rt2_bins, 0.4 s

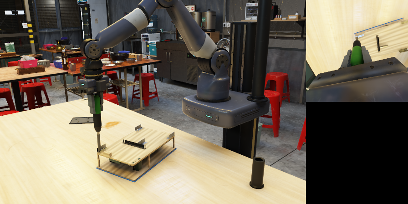R 583 -111 1006, 1 0 -100, -95 -32 -1, 30. Base. Camera 1016 822 1332, -57 -77 -29, -79 61 -3

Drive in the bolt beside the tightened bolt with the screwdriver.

0 128 128 127 130 128 74 255 128 128 128
